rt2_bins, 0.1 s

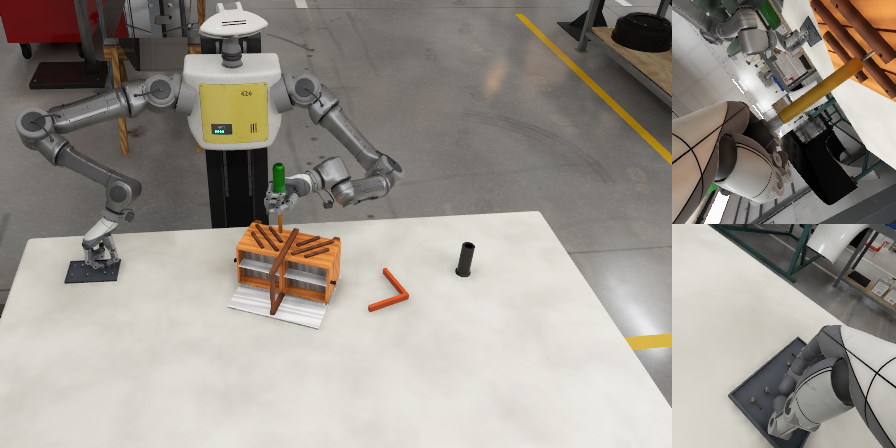R 516 -405 21, 17 14 -97, 31 -95 -9, 0, tips 18 41 122, 19 62 123, 7 47 78, -11 43 69. L 665 81 295, 90 -44 -6, 44 89 6, 0, tips 22 -64 115, 22 -41 73, 6 -39 73, -10 -36 67. Base. Camera 2077 -5 1333, -78 15 -60, 15 99 5

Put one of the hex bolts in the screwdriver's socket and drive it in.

0 131 127 125 128 128 129 255 128 127 128 128 128 128 128 128 129 128 128 129 130 127 128 128 128 128 255 128 128 128 128 128 128 128 128 128 128 128 128 128 128 128
